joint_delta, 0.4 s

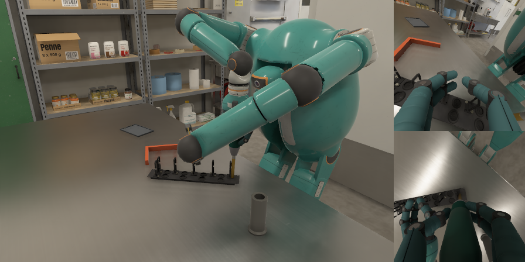R joints 119 22 -96 100 -78 69 148, 357 81 910, 2 -3 -100, -64 77 -4, 25, tips 0 -22 145, 12 19 146, -12 22 146. L joints 91 35 -105 62 -9 70 166, 437 -9 846, -53 -71 -47, -85 48 22, 8, tips 0 13 146, 12 -12 147, -12 -11 147. Torso joints 462. Base. Camera 889 732 1259, -48 -80 -36, -85 52 -2

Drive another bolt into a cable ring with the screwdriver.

R500500500499500500499485t500526489i500483494m500475490 L497495499491499502500507t500500500i500500500m500486504 B500500500
